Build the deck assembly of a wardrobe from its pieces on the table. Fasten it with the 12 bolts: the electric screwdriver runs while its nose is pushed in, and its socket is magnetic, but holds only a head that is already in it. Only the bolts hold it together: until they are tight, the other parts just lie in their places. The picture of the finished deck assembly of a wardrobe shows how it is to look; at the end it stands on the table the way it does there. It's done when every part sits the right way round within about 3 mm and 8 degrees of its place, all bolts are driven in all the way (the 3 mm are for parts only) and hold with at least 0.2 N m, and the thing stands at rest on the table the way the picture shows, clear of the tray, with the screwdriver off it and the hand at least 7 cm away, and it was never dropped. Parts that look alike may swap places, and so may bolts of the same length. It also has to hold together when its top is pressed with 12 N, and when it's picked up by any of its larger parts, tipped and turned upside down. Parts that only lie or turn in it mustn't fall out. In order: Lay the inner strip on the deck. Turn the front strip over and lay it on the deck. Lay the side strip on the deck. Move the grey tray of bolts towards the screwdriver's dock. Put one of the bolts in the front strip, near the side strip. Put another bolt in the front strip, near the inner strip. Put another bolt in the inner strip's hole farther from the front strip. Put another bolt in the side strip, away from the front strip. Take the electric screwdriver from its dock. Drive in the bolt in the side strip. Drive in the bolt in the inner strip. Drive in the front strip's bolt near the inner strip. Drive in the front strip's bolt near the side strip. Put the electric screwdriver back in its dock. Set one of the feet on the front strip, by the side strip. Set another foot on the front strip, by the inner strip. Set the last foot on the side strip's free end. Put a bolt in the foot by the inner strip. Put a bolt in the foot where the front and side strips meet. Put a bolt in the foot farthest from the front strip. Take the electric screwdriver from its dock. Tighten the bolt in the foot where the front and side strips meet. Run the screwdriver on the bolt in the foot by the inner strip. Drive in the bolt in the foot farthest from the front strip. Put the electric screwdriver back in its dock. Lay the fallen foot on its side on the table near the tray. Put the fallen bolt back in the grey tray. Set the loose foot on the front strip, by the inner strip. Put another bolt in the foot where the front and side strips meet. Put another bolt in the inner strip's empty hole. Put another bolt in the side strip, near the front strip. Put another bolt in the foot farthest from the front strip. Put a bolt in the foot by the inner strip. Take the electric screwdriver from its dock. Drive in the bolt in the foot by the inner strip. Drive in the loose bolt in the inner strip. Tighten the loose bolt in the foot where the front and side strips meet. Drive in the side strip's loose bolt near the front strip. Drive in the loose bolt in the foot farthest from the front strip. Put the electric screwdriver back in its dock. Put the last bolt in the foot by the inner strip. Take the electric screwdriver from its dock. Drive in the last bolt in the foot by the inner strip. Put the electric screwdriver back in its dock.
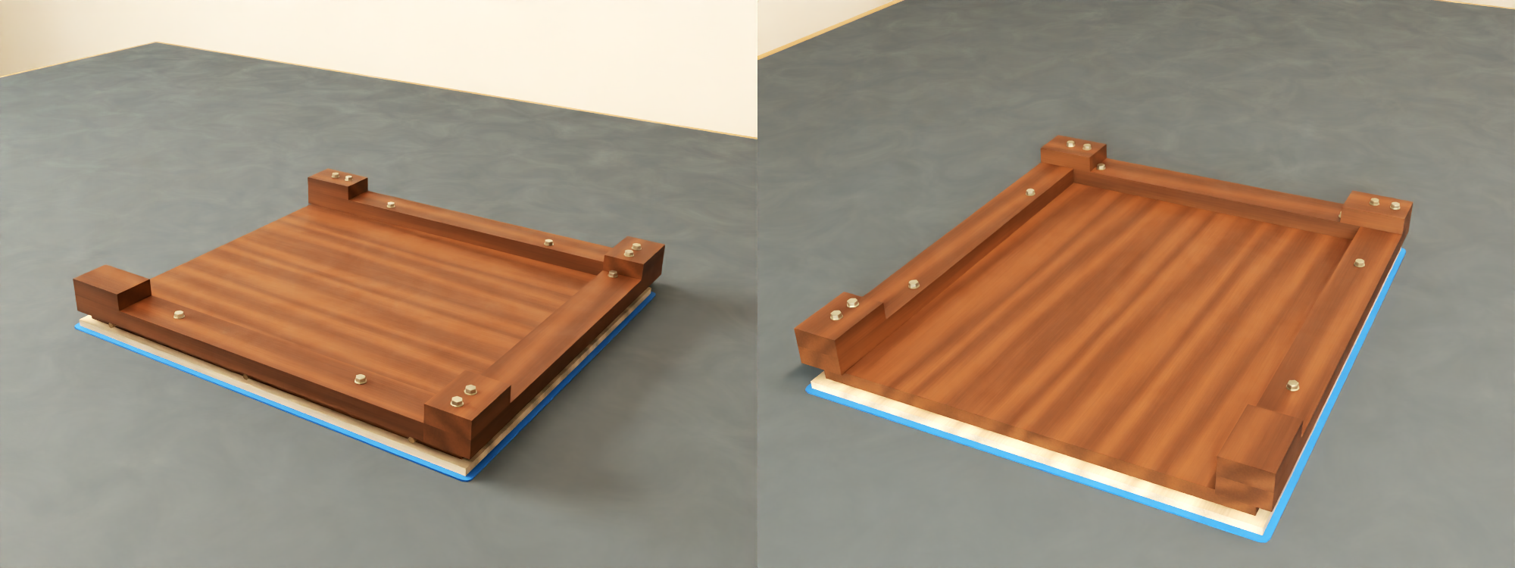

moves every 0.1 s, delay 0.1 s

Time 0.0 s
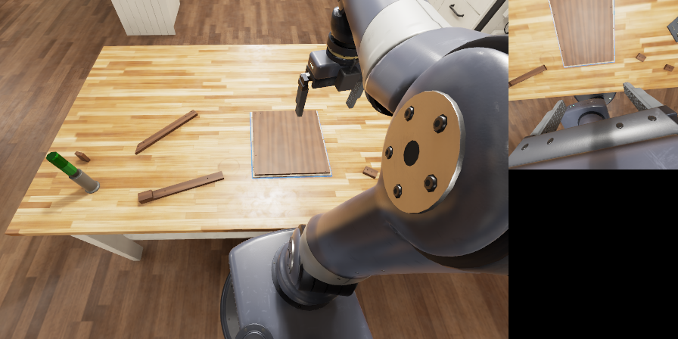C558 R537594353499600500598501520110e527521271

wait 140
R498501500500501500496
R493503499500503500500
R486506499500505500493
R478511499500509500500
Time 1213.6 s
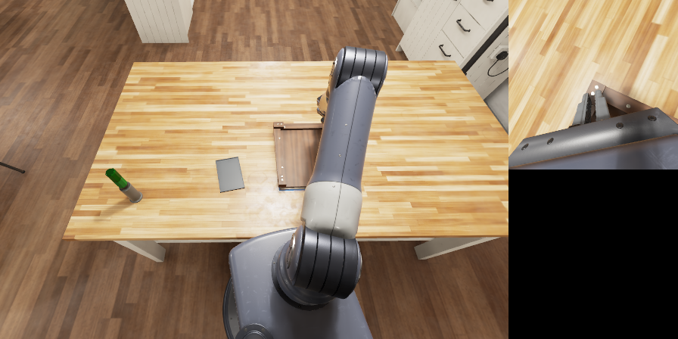C559 R590696425536585537567504426011e556580351

hold
hold
hold
hold
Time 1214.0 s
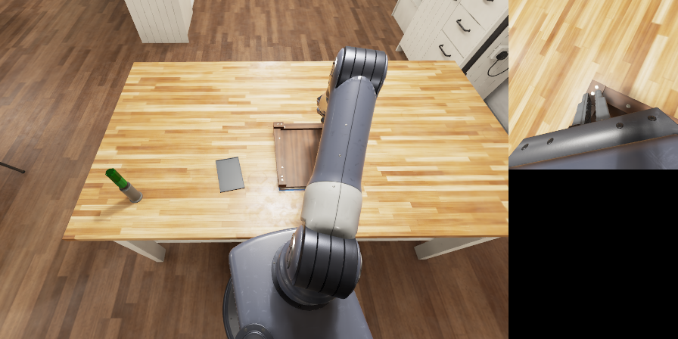C559 R590696425536585537567504426011e556580351

hold
hold
hold
hold
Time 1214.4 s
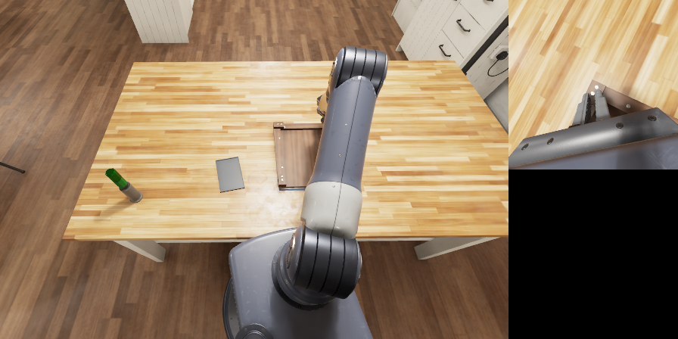C559 R590696425536585537567504426011e556580351

hold
hold
hold
hold
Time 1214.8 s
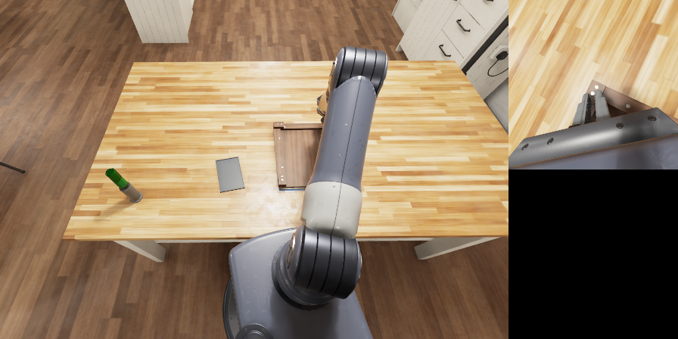C559 R590696424536585537567504426011e556580351

hold
hold
hold
hold
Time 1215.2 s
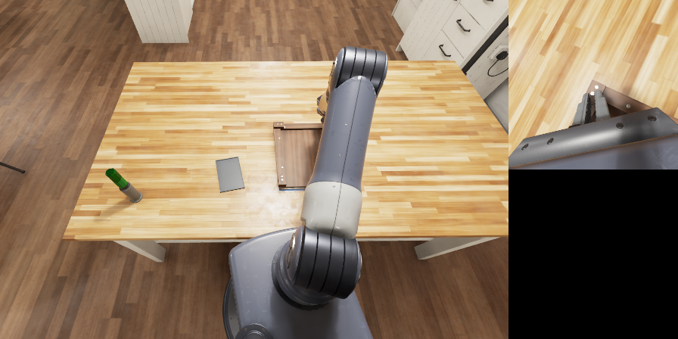C559 R590696425536585537567504426011e556580351

hold
hold
hold
hold
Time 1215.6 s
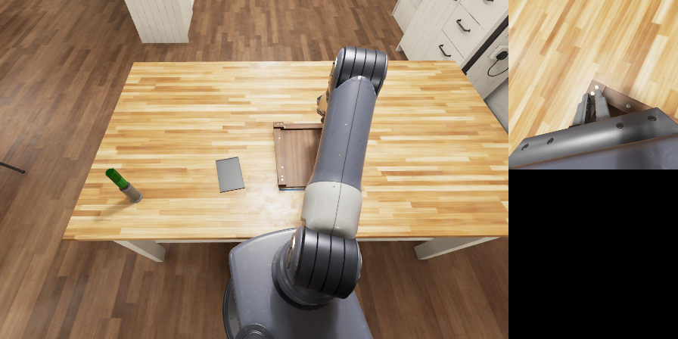C559 R590696425536585537567504426011e556580351

hold
hold
hold
hold
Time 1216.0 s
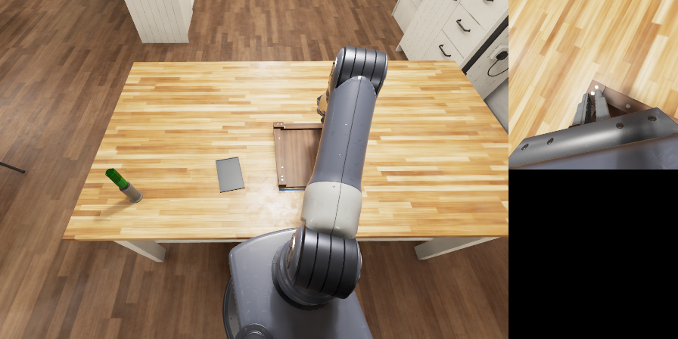C559 R590696425536585537567504426011e556580351

hold
hold
hold
hold
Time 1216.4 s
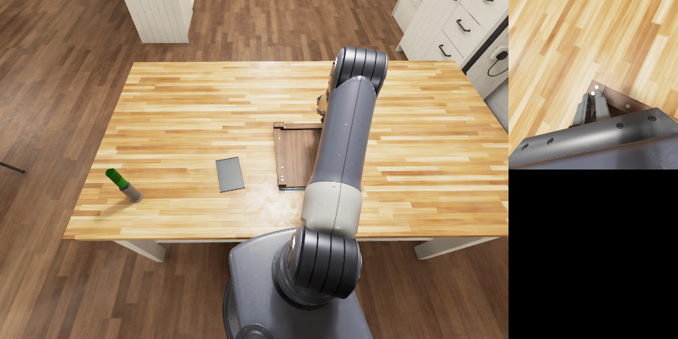C559 R590696424536585537567504426011e556580351

hold
hold
hold
hold
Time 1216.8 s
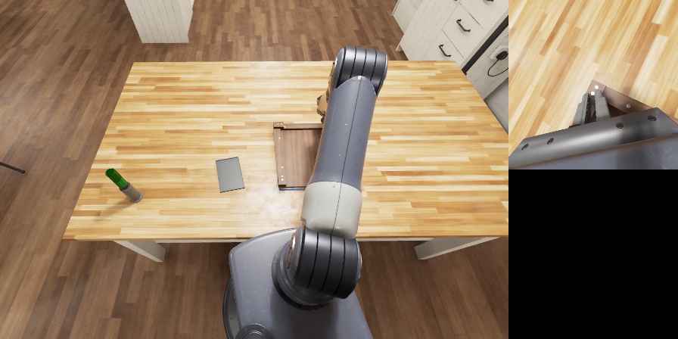C559 R590696425536585537567504426011e556580351

hold
hold
hold
hold
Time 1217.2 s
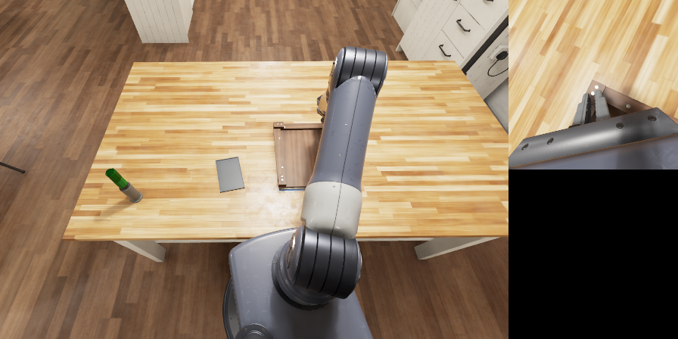C559 R590696425536585537567504426011e556580351

hold
hold
hold
hold
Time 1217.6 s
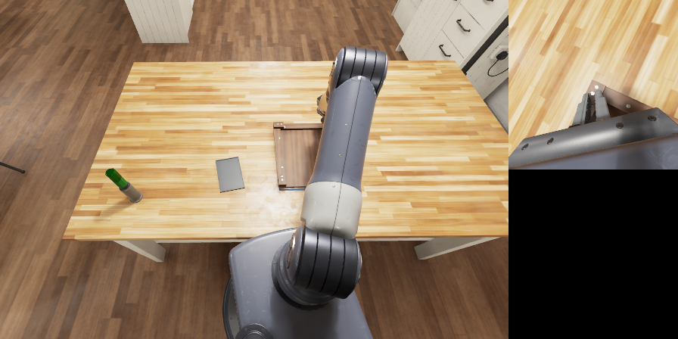C559 R590696425536585537567504426011e556580351

hold
hold
hold
hold
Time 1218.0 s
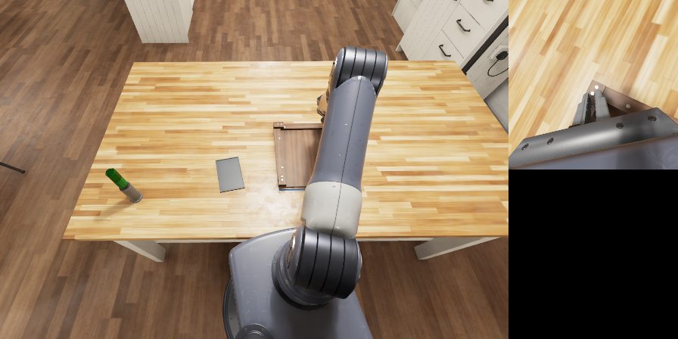C559 R590696424536585537567504426011e556580351

hold
hold
hold
hold
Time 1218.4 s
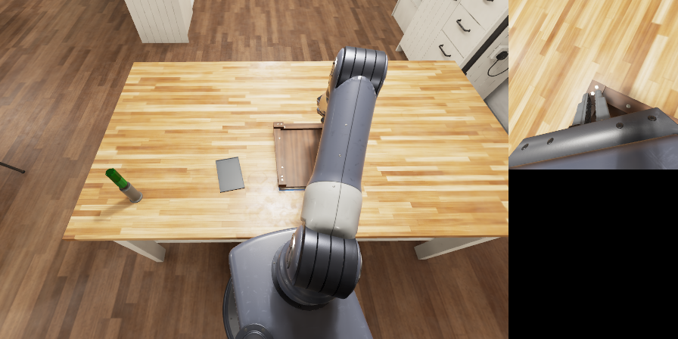C559 R590696425536585537567504426011e556580351

R500498499
R500495499
R498492498500500500505
R494489496
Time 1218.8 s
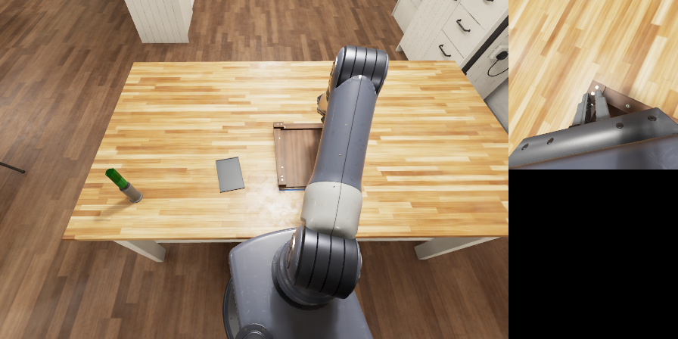C559 R590694424536585537567504426015e556578350

R486486493499498500500
R476485489499497501500
R466486485498496501500
R459488482497494501500
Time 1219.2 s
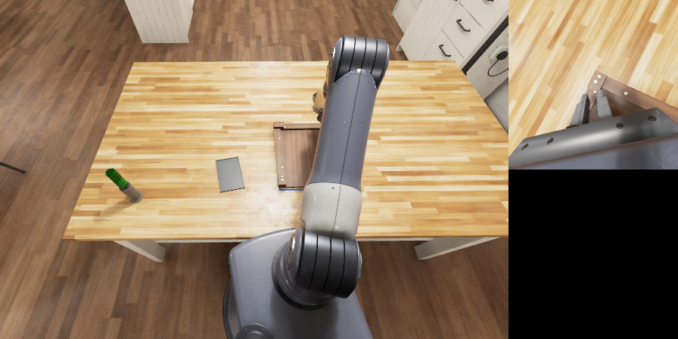C559 R582689421534586537569504428016e552573348

R456490480496494501504
R454490480496494501500
R452490479496494502503
R453491479496494502500
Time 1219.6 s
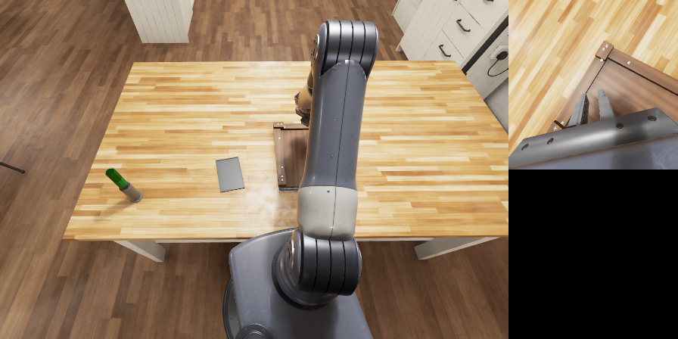C559 R563684413530588536576501435022e543564344

R452492479496494501500
R451493479496493501500
R451493479496493502504
R453491481496494502500
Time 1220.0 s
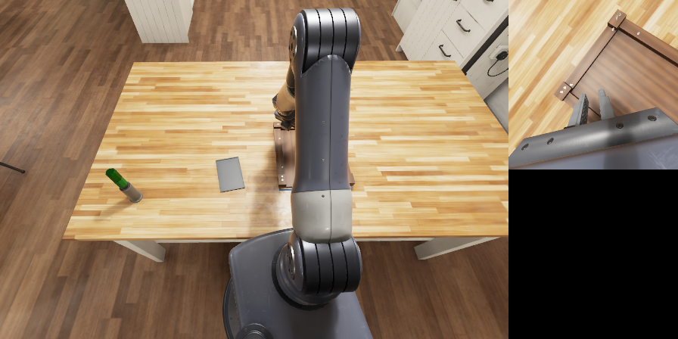C559 R539681403524591533583499444026e529556338

R453490481496494502503
R454489479496494501500
R453488478496494501500
R455489480496494502500
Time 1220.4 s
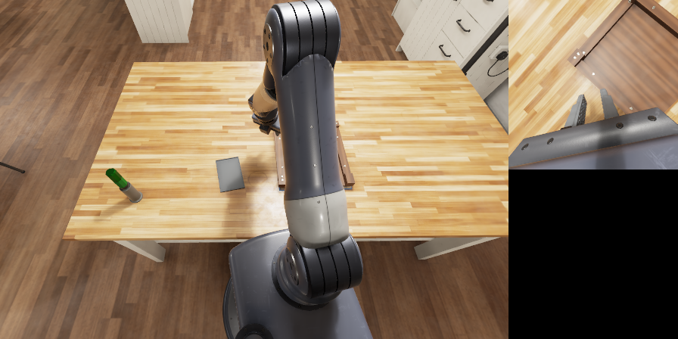C559 R518676394520593530587497451029e519551331

R454490481495493502504
R454492480496494502500
R452492479496494502500
R452492480496494501500
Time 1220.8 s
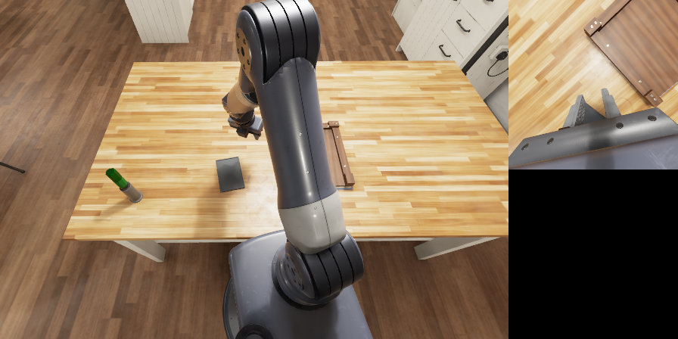C559 R500673387516595526591496459033e512548327

R453491482496493501504
R451489481496493502500
R453490480496494502500
R453490479496494502500
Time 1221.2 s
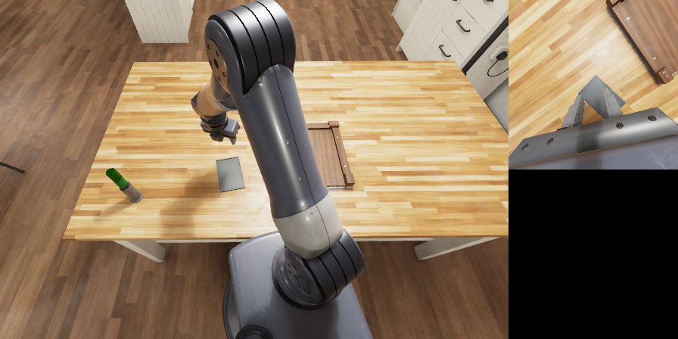C559 R479669378512597522595496469037e503547321

R452491479496494502505
R453492480496494501500
R454493480496494501500
R455492479496494502500
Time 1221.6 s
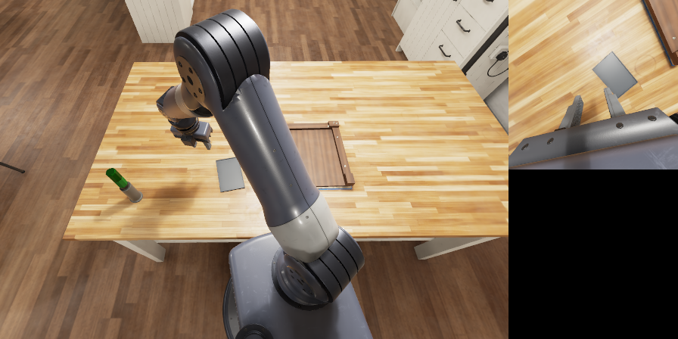C559 R455665368508598516598495479042e493549314

R457491479496494502504
R455490479496493502500
R454490480496493502500
R455489481496494501500
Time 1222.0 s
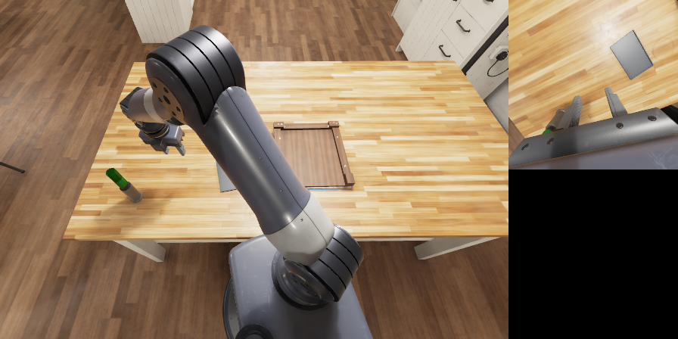C559 R435661359504599511599497489046e485552310

R455489479496494501504
R454490478496494502500
R454490478497494502500
R453490479496494502500
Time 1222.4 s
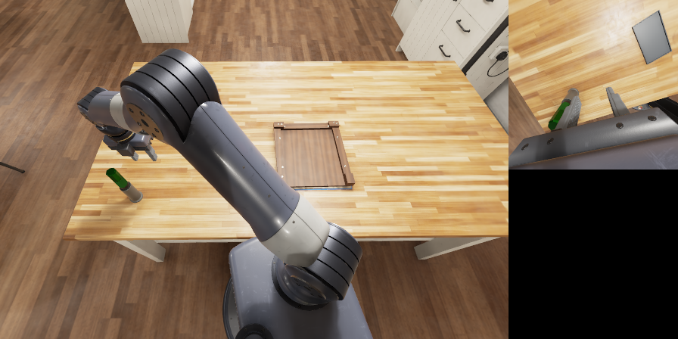C559 R414656350502600506600498499050e476558307

R456490480496494502500
R462492481497495501500
R470493484498496501505
R480496490498497501500
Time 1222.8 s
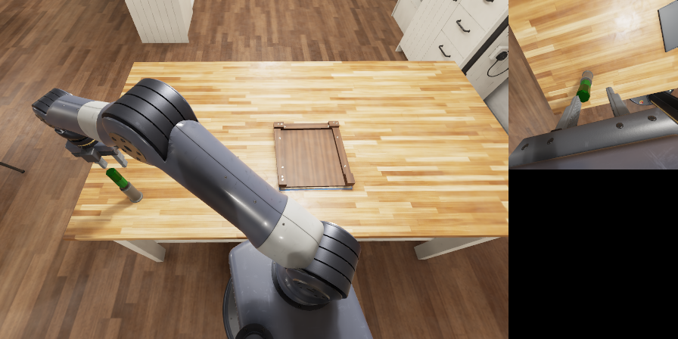C559 R397653342501600501600499507052e468566305

R489497496499498501500
hold
hold
R502499499
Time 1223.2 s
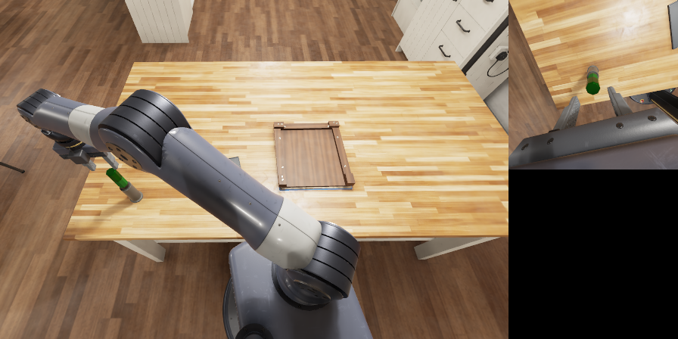C559 R394652341500600500600500508055e466569305

R501499499
R501499499500500500503
hold
R501499500500500500494
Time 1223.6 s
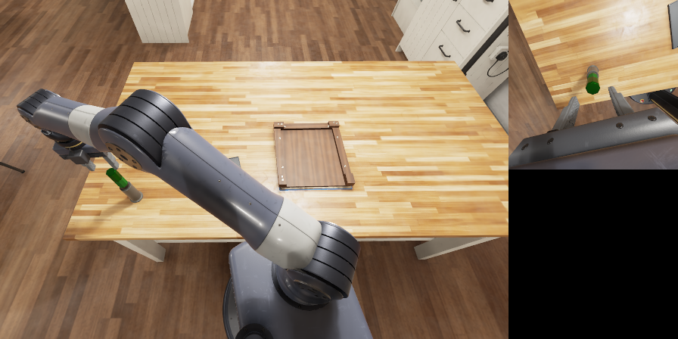C559 R394652341500600500600500508058e466568305

hold
hold
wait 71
R501500499500500501497
R501503500500499501500
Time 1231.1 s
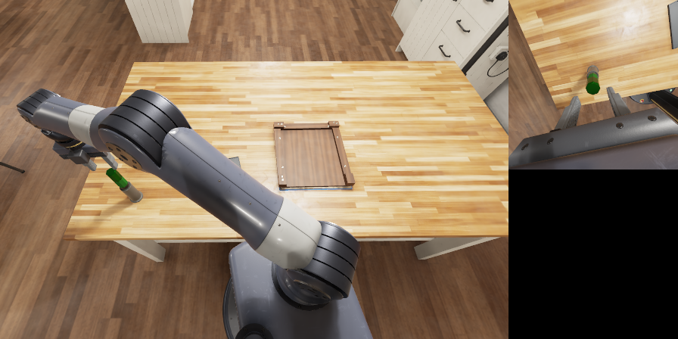C559 R394652341500600500600500508052e466569305

R501508500500498500500
R501515500500496500500
R501520500500495500500
R501524500500496500500
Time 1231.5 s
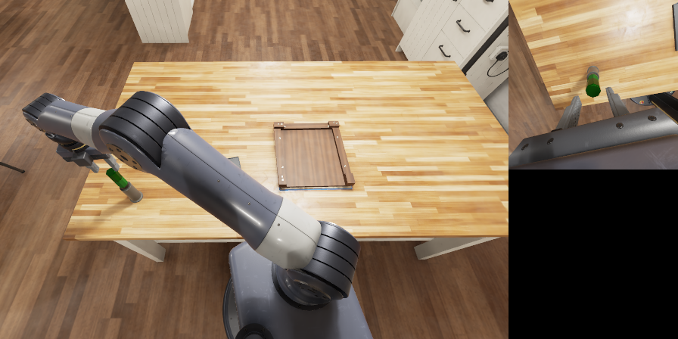C559 R394656341500600500599500512049e465570305

R500525500
R501524500
R501523501
R501523501
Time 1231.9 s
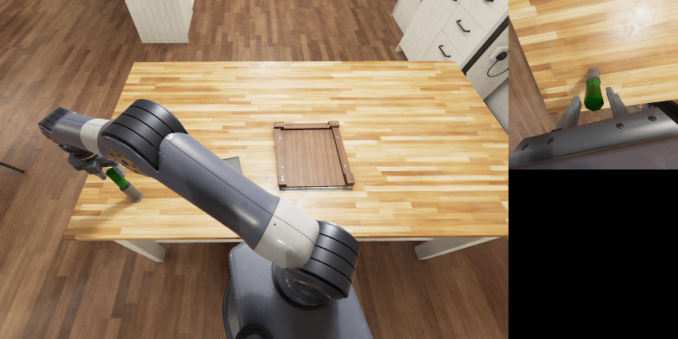C559 R394667341500600500599500515049e463575306

R501521500
R501514499
R501509499
R501504499
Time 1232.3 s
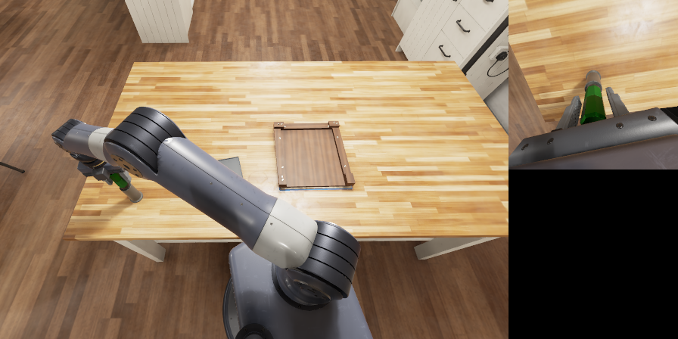C559 R394676342500600500599500515049e461580308

hold
R501498499500499500460
R501498500500499500460
R501499500500500500460
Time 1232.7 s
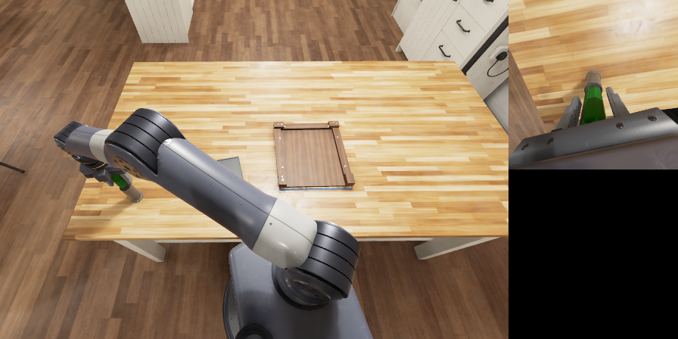C559 R394678342500600500599500516044e461580308

R501499500500501500460
R501499499
R501499499500500501500
hold
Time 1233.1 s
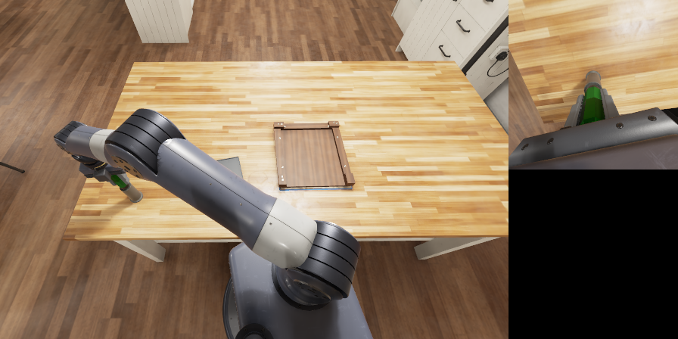C559 R394678342500600500599500515029e461580308

hold
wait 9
R501498499
R501493499
R501487498
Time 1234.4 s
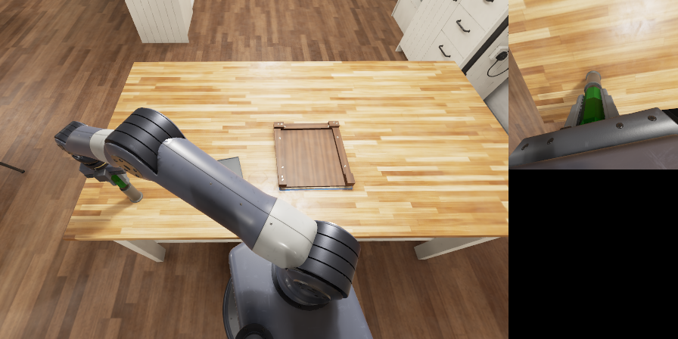C559 R394677342499600500599501515029e461579307

R501477498
R501470498
R501465499
R501463500
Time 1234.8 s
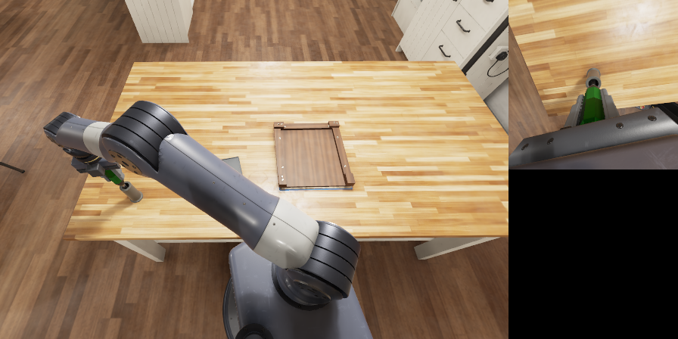C559 R394668341499600500599501515029e463575306

R502462501
R507465502
R517473505
R527482510
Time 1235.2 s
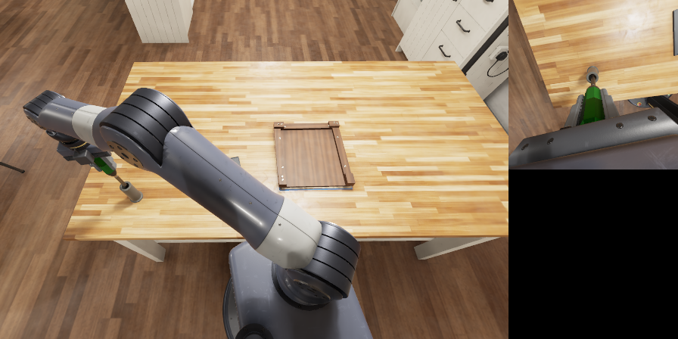C559 R397652342499600500599501515029e469566305

R536491514
R543498517
R548500519
R550500520
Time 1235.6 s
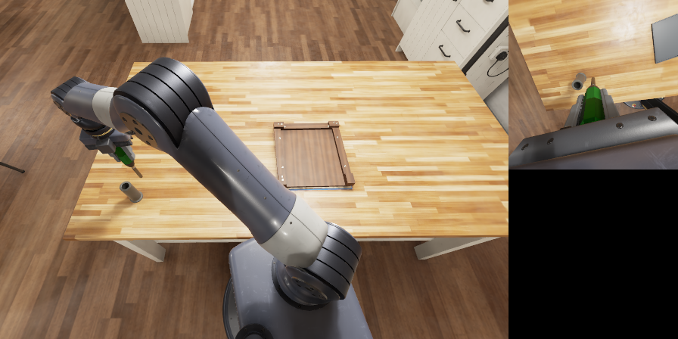C559 R414650350499600500599501515029e479555308

R548500518
R547500517500500499500
R549500519
R550500521
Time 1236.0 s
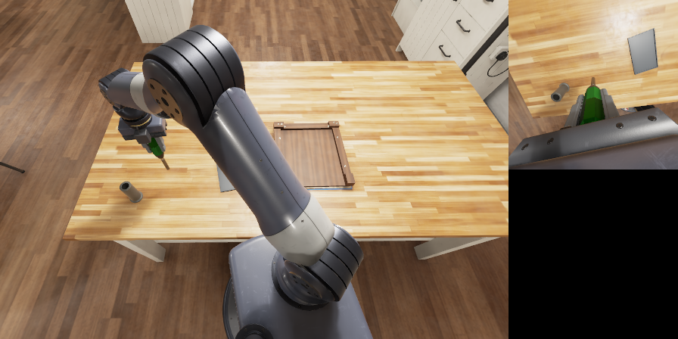C559 R433651357499600500599501515029e487550310

R550500521
R551500520
R550499519
R549499518
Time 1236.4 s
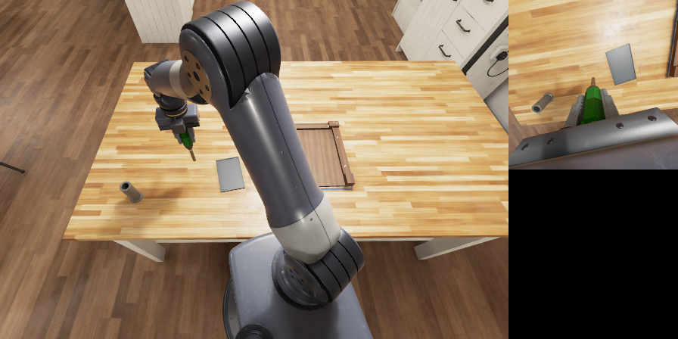C559 R454652366499600500599501515029e498545313

R549499519
R548500520
R548500520499500499500
R548501519
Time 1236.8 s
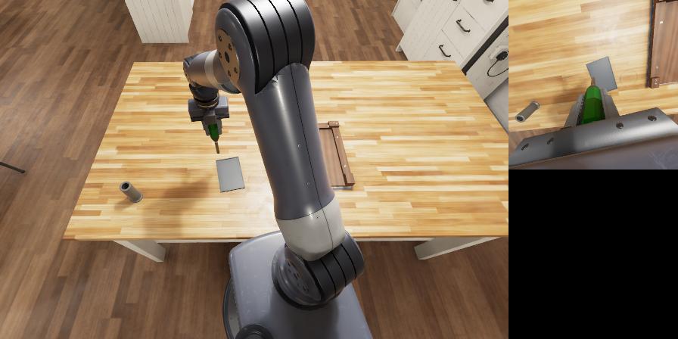C559 R475652375499600499599501515029e508542316

R548501520
R549501522
R551501524
R549501523
